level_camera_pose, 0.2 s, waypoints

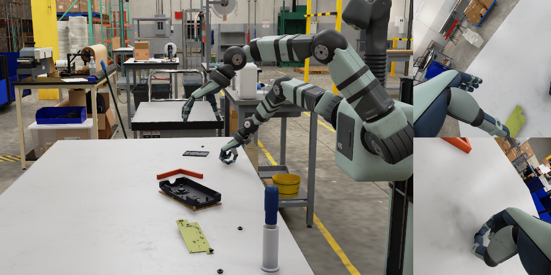R 92 588 2109, 0 100 1, -98 0 20, 0, tips 15 32 90, 16 47 91, 5 36 58, -9 34 52. L -15 262 1450, 0 100 0, 100 0 6, 81, tips 13 10 103, 18 -89 104, 3 -89 105, -11 -90 102. Base. Camera 589, 0 22 98, 100 1 0
R523647777500600501402500520000t500500500i500500500m500500500r500500500 L496565613500600500600500506081t500500500i500500500m500500500r500500500 B500500500

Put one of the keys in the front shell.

R523645777500600500402500519000t501505497i501495498m500500498r500500499
